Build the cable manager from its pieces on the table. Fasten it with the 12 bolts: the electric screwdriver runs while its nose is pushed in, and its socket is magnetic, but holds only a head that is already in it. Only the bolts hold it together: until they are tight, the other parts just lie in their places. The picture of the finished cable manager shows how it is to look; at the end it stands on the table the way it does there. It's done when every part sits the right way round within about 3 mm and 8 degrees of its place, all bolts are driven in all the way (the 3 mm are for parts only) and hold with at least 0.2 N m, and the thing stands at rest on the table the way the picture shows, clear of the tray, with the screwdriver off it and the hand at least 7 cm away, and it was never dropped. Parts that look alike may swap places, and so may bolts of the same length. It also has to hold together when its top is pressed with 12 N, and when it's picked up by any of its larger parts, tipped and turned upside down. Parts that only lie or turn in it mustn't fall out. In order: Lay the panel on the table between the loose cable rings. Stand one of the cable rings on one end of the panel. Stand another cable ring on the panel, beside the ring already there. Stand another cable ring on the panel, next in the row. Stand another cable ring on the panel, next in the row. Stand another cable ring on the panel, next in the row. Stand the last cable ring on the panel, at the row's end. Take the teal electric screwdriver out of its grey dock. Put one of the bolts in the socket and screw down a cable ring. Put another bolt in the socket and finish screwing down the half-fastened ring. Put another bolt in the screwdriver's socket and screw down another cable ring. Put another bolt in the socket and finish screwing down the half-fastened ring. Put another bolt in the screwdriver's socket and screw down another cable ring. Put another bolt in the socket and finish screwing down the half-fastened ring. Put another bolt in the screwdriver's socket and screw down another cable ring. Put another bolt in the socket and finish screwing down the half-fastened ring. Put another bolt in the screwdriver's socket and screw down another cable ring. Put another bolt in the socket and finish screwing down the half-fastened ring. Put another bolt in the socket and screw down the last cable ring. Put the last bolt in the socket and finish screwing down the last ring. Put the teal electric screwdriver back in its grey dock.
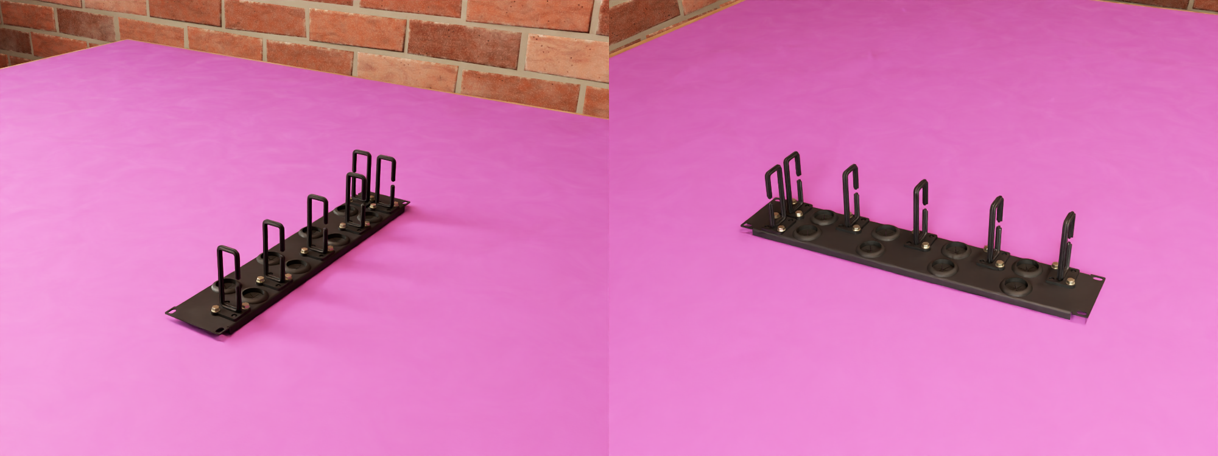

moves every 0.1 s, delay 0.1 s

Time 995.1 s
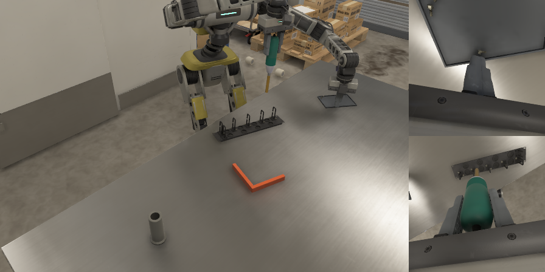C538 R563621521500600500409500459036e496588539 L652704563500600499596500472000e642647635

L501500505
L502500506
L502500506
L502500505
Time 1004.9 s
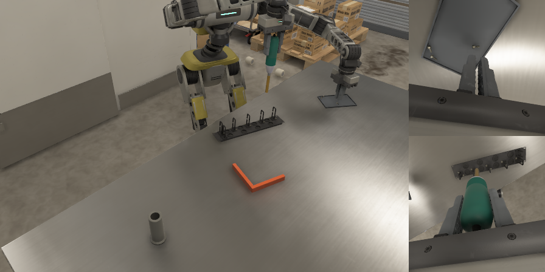C538 R563621521500600500409500459036e496588539 L653696567500600499534500406003e645642639

L500500501500545500500
L500499500500545500500
L501499501500545500500
L501500502499545500500
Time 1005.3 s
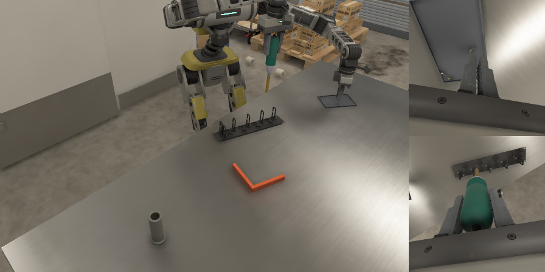C538 R563621521500600500409500459036e496588539 L654696567499600500467500405005e645640639

L500499501499545500504
L500499501500545500500
L501500501500545500500
L502500501500545500500
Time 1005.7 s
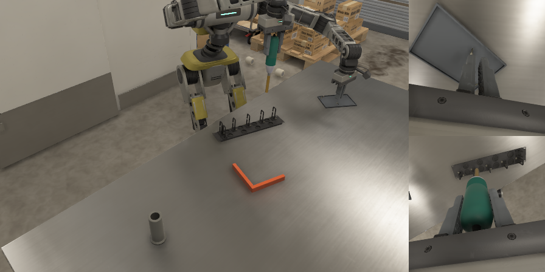C538 R563621521500600500409500459036e496588539 L654696567499600500415499447007e646639639

L501500501500545500500
L501500501500545500500
L501500501500545500503
L501500501500545500500
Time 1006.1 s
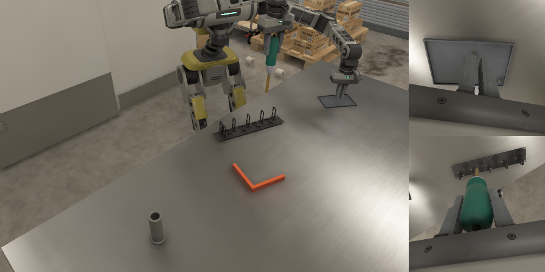C538 R563621521500600500409500459036e496588539 L654696568499600500401499513007e646638639

L501500501500545500500
L501500501500545500500
L501500501500545500500
L500500501500545500500
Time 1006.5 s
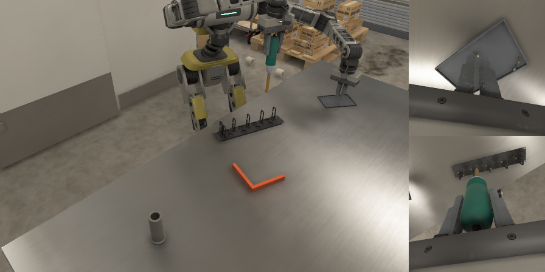C538 R563621521500600500409500459036e496588539 L655696568500600501431500573010e646637639

L500500500500545500505
L500500500500545500500
L500500500500545500500
L500500501500545501500
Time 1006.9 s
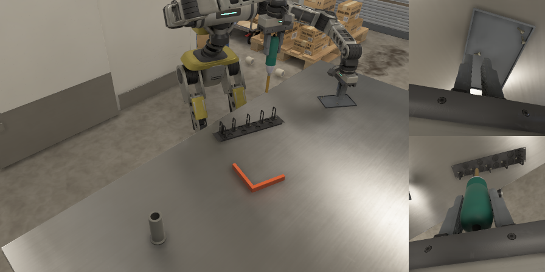C538 R563621521500600500409500459036e496588539 L655696568501600500492500600015e647636640

L500500501500544501500
L500500501500544500500
L500500501500544500500
L501500501500537500500
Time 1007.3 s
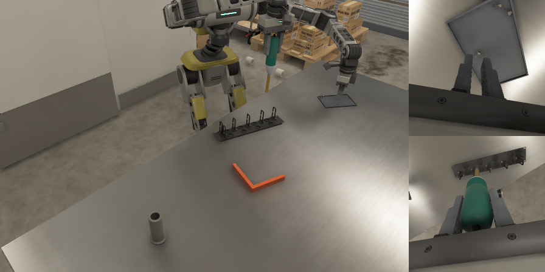C538 R563621521500600500409500459036e496588539 L655696569500600500556500583015e647635640

L501499501500526500500
L501499501500515500500
L500500500500506500500
L500500500
